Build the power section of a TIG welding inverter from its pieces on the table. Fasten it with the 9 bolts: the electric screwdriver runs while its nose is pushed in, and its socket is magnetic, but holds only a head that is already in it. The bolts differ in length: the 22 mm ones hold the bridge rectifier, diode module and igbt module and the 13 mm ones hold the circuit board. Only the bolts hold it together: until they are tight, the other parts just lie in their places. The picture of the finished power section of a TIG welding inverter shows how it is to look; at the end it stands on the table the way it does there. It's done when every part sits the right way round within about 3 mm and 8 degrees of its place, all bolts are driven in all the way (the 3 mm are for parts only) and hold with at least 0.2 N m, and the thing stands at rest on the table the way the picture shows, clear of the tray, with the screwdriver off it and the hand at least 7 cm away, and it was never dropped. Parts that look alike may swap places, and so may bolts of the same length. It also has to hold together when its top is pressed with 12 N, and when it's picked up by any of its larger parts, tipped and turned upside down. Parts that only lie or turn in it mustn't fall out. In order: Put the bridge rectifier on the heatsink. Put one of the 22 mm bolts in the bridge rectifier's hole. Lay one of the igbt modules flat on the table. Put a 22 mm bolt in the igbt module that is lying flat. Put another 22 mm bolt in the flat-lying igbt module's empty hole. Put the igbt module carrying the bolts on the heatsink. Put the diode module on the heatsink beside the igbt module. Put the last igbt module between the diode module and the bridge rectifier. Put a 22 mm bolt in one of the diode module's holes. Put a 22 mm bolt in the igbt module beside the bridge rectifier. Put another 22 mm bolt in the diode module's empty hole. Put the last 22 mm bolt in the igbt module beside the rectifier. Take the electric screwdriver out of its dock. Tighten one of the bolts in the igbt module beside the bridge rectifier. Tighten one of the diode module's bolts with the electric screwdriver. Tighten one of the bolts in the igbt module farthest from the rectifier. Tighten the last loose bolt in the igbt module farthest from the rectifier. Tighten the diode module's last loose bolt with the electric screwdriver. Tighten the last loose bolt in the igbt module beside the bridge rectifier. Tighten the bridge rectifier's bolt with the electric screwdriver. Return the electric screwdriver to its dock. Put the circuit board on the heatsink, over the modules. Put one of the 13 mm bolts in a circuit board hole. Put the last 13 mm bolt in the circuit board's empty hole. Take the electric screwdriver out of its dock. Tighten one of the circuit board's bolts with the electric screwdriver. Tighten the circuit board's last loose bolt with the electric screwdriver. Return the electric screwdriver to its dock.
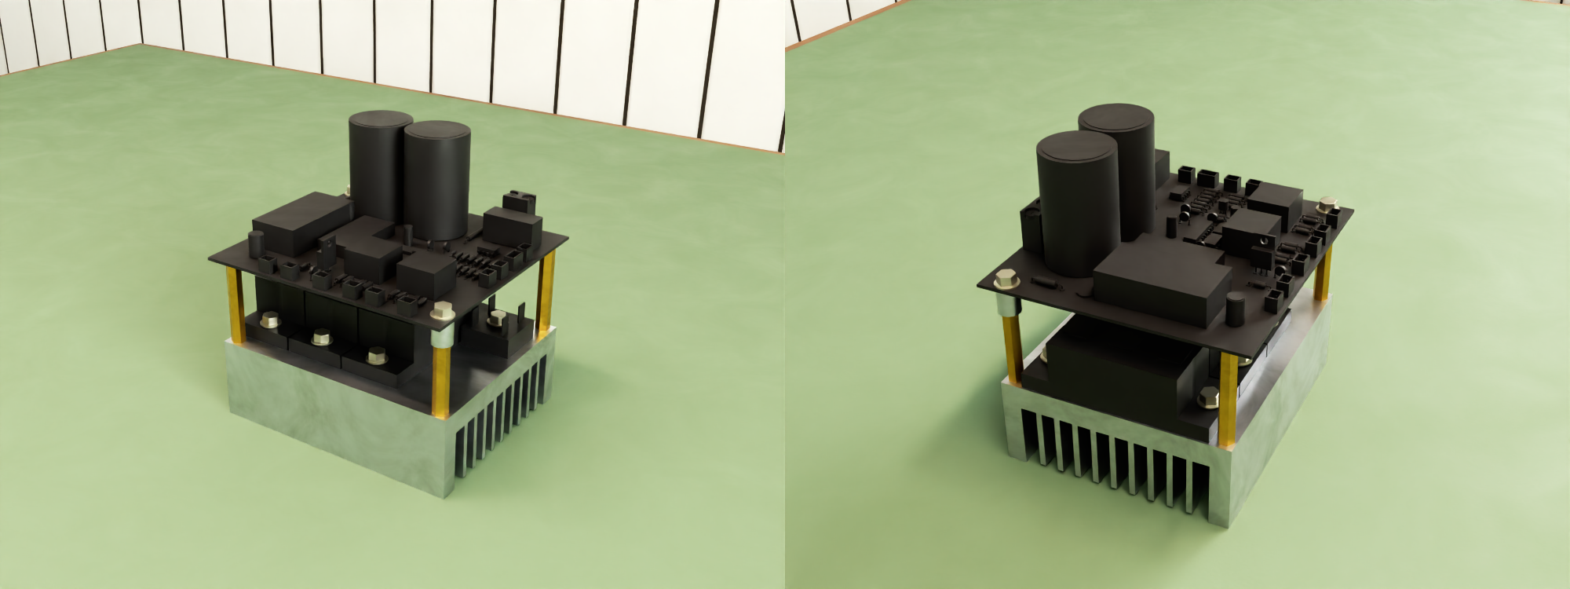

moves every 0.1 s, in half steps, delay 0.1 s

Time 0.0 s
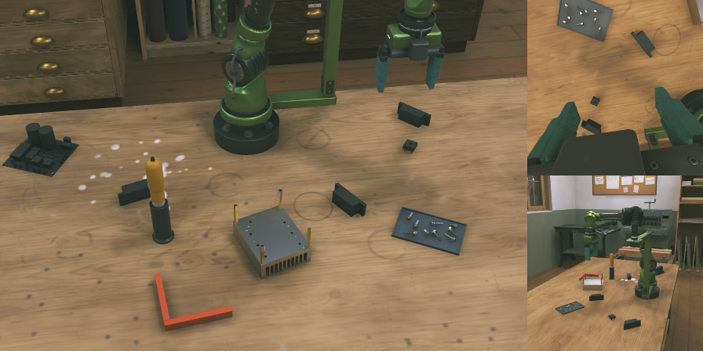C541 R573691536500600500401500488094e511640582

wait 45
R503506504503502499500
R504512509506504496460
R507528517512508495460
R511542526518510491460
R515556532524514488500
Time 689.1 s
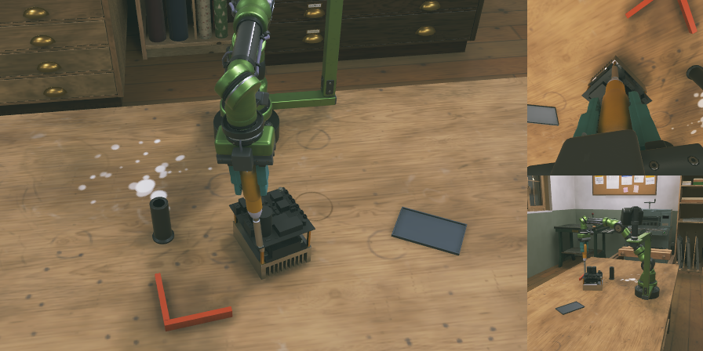C541 R494704472512599504402511514034e495654547

R459512488509500469500
R466512487509500473500
R475510492506500480500
R488506496
R500502500
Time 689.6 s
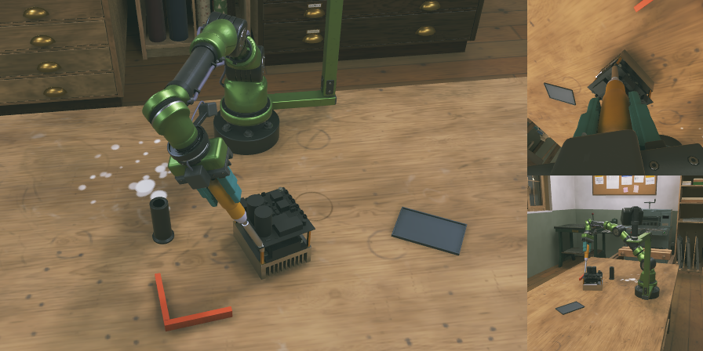C541 R484707470539591512409537516034e482663538

R504502502
R504502502
R505502503502500501500
hold
R504502505
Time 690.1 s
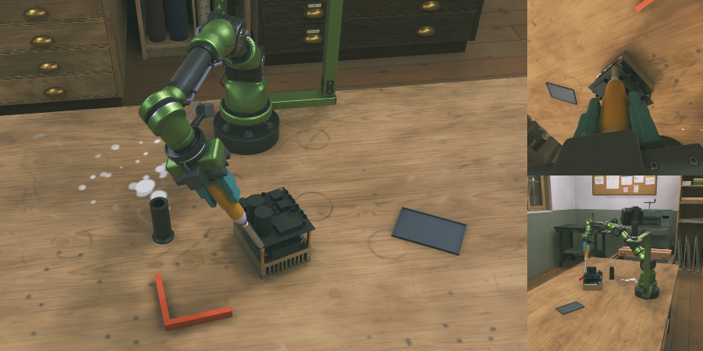C541 R484707470540591511409538517034e482662539

R509500505500500504500
R519496507498500513500
R529494510496498521500
R535492511495498527500
R538494513495500531500
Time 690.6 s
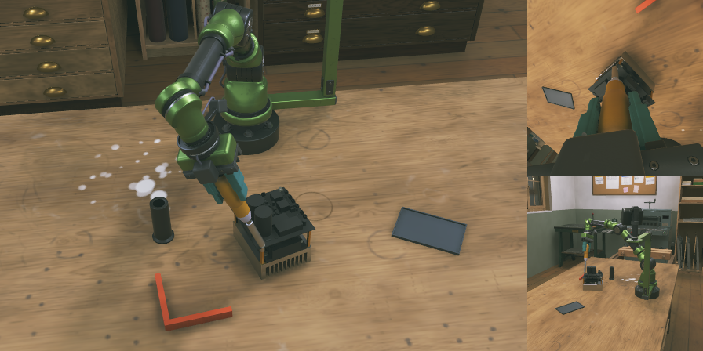C541 R488706471532594508406530516034e487658542

R542496515494500533500
R543498513493500530500e554476535
R537500512493500526500
R525500508495500518500
R512500504
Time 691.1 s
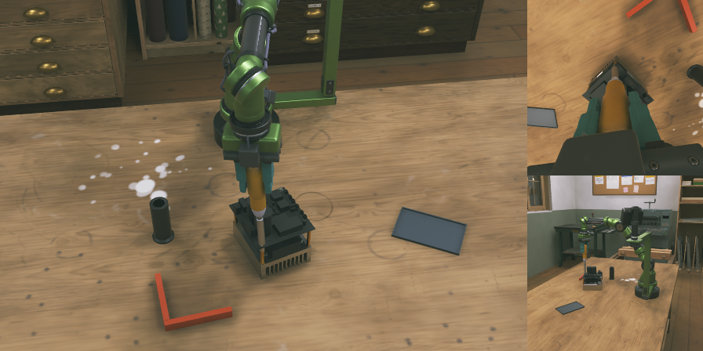C541 R498704474504600501401504514034e500651552

R502500501499500502500
hold
hold
hold
hold
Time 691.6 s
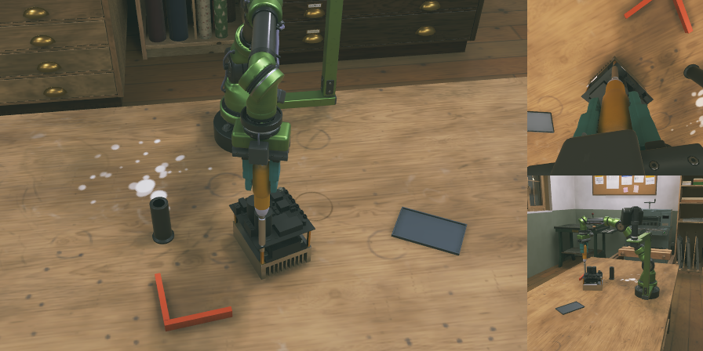C541 R500704475500600500401500514034e502650553

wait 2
R500502500
R500506500
R500510500
R500512500
R500512500
hold
R500512500
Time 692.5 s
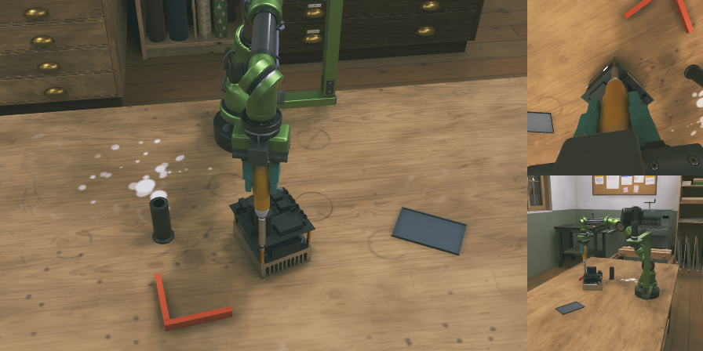C541 R500705475500600500401500514034e502650553

hold
R500512500
hold
R500514500
hold
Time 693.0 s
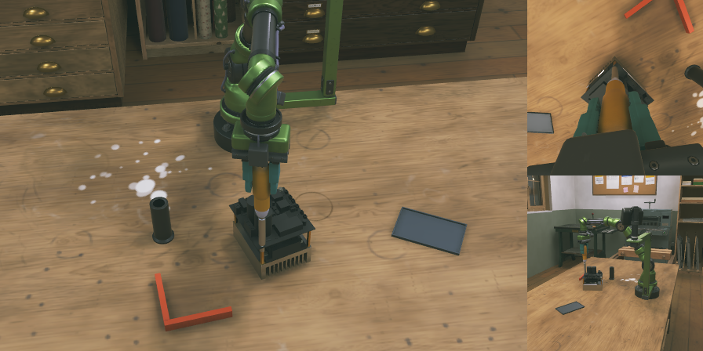C541 R500705475500600500401500514034e502650553

hold
hold
hold
hold
hold
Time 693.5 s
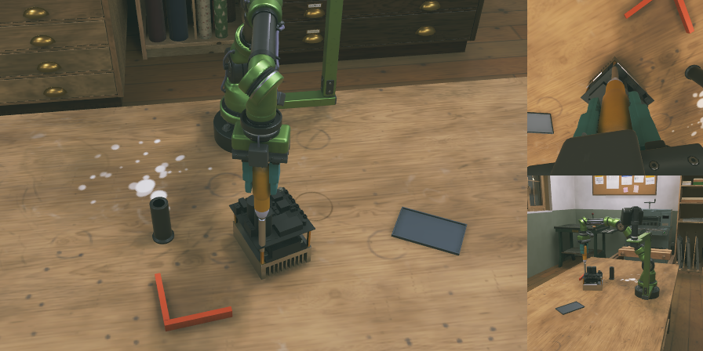C541 R500706475500600500401500514034e502650553

R500512500
R500514500
hold
hold
hold
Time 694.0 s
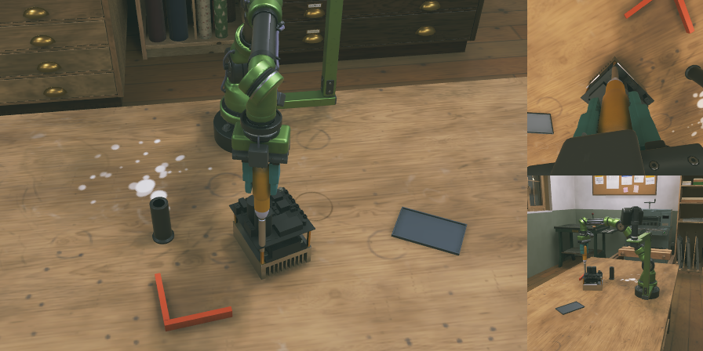C541 R500706475500600500401500514034e502650553

hold
hold
hold
R500512500
hold
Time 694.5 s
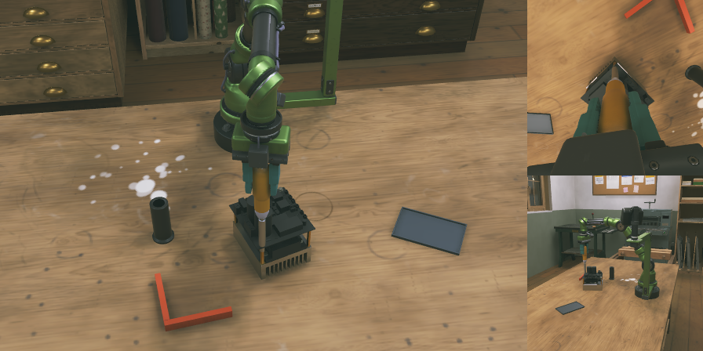C541 R500706475500600500401500514034e502650553

R500514500
hold
hold
R500514500
hold
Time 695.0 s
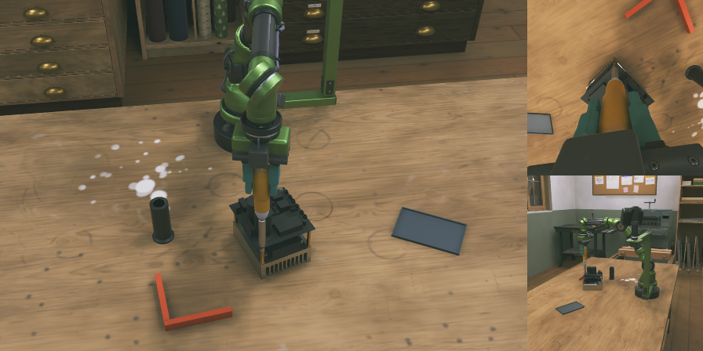C541 R500706475500600500401500513034e502650553

hold
hold
hold
hold
Re480498499
hold
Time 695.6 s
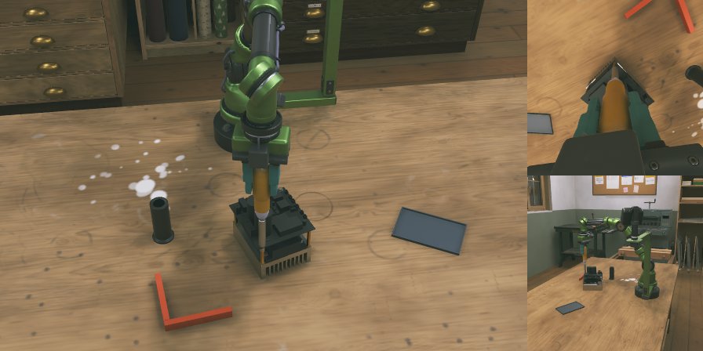C541 R500706475500600500401500514034e502650553

R498514499
hold
hold
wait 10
R500510500
R500504500
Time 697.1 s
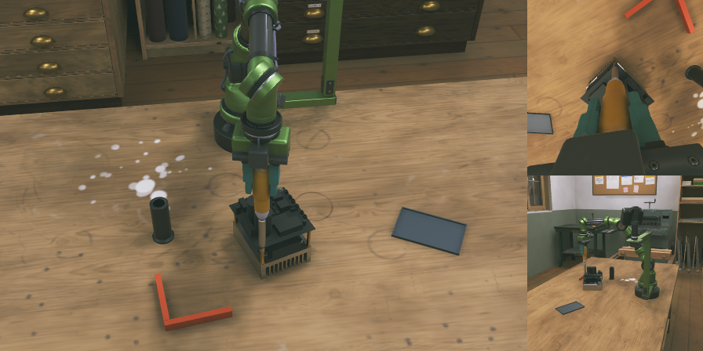C541 R500706475500600500401500514034e499650553

R500492500
R497478501
R486468506
R471458517
R450466528
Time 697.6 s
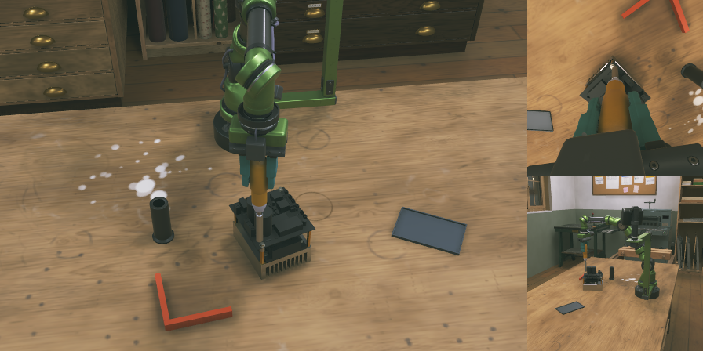C541 R498701476500600500401500514034e499649554

R431476539
R416488545
R413496547
R409494550
R409490550
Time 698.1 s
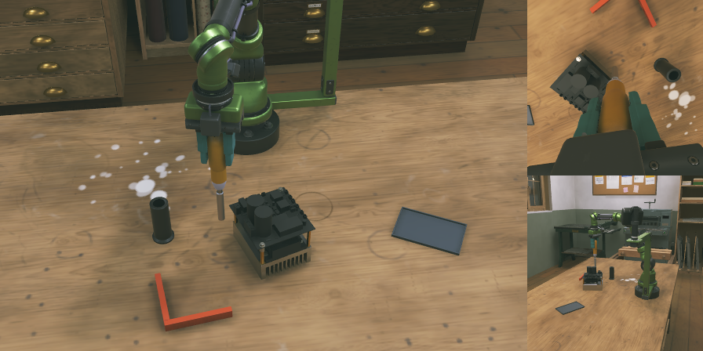C541 R477697487500600500401500514034e492644563

R409490550
R409492550
R415496547
R426504543
R445512533
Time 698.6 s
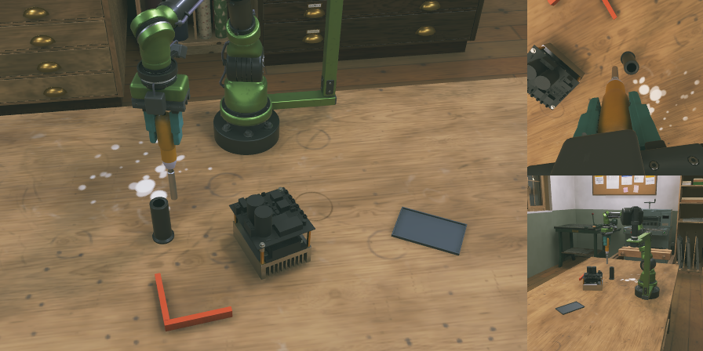C541 R453696500500600500401501514034e487641571

R462518521
R478520511
R491516504
R500508500
hold
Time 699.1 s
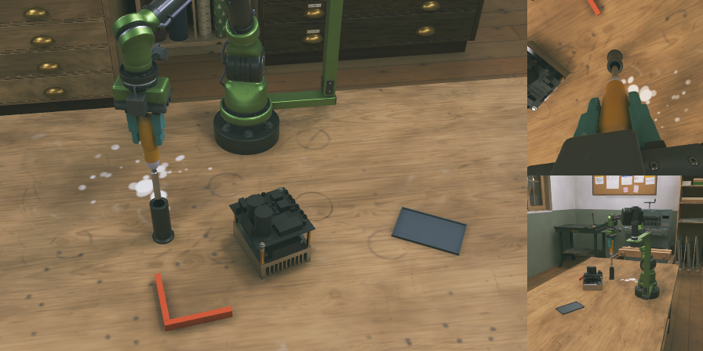C541 R446701504500600500401500514034e485640572

hold
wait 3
R500500500
R500504500
R499510502
R499522502
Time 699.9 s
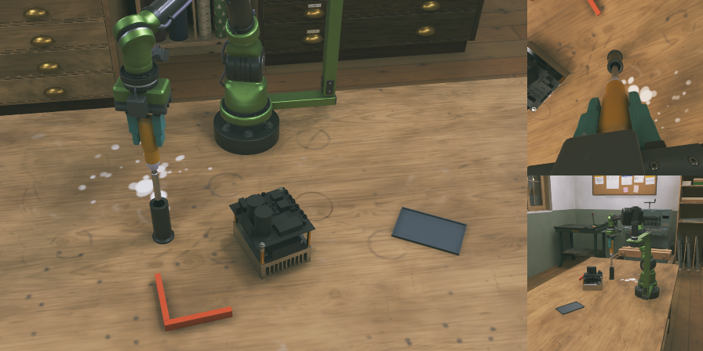C541 R446701504500600500401500514034e485640572

R498532499
R498542499
R497550501
R497556501
R499560502
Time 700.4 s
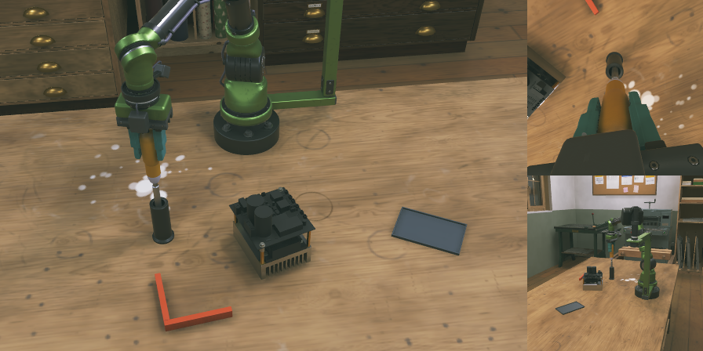C541 R446712504500600500401500514034e485641571

R500556500
R500548500
R502534501
R502522501
R500514500
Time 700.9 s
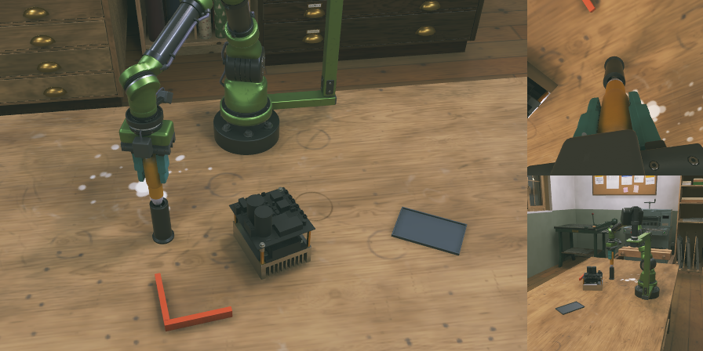C541 R446726505500600500401500514034e484642567

R499508502
hold
hold
hold
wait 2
R498500499500500500521
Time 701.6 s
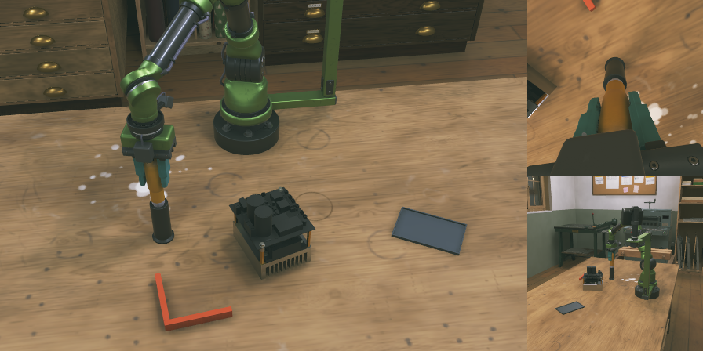C541 R446728505501600500401501514034e484642567

hold
hold
R500500500
hold
hold
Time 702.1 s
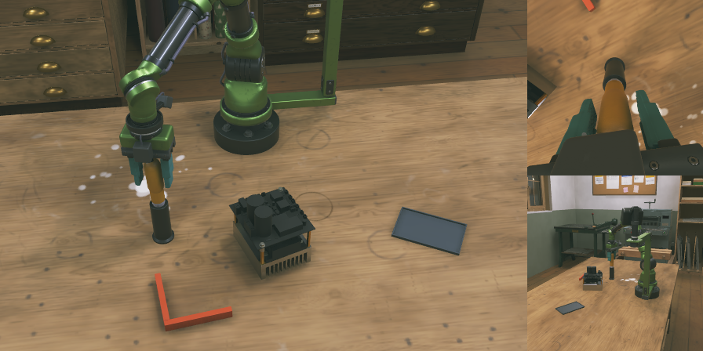C541 R446728505501600500401501514056e484642567

R500498500
R502488501
R502474501
R500454500
R500440500
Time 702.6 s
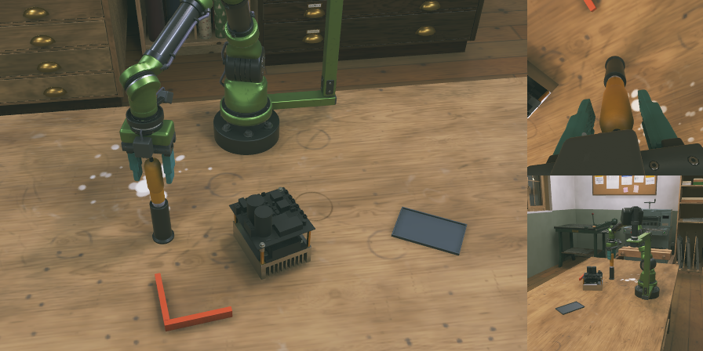C541 R446724505501600500401501514055e484642568

R500434500
R497440501
R497456501
R499474502
R500488500
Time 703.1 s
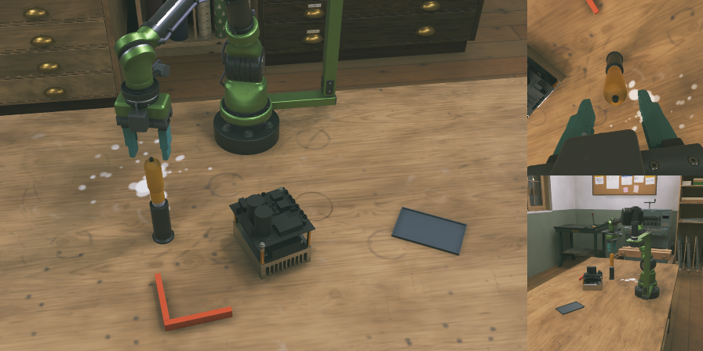C541 R446709505501600500401501514055e485641571

hold
hold
hold
hold
hold
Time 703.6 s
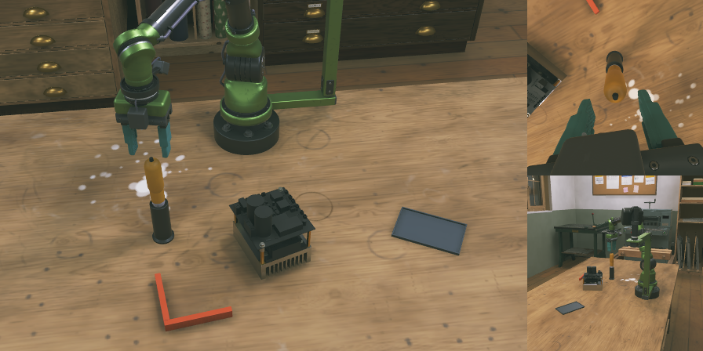C541 R446708505501600500401501514055e485641572

hold
hold
hold
hold
hold
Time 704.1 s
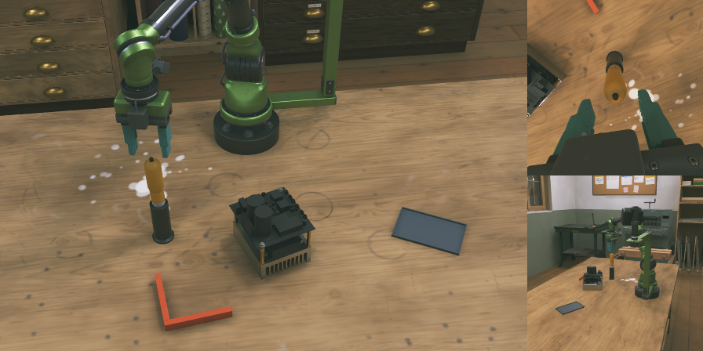C541 R446708505501600500401501514055e485641572

done
